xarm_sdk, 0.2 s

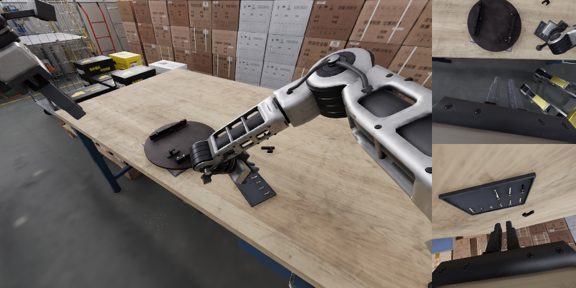R 453 -215 65, 21 -77 -61, 96 27 0, 11. L 477 185 307, 18 -29 -94, -85 -52 0, 16. Base. Head -13 40. Camera 123 -19 471, 75 -17 -64, -22 -97 0
right.set_servo_cartesian([453.1, -215.5, 64.6, 179.9, 52.8, 105.6])
right.set_gripper_position(86)
left.set_servo_cartesian([476.6, 184.8, 307.3, 179.8, -20.0, -58.4])
left.set_gripper_position(125)
base.move(0.0, 0.0, 0.0)
head.move(-12.9, 40.0)

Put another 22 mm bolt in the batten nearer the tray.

right.set_servo_cartesian([453.9, -216.7, 57.6, 179.9, 52.7, 105.6])
left.set_servo_cartesian([476.5, 184.7, 307.6, 179.8, -20.0, -58.5])
base.move(-0.1, 0.0, 0.0)
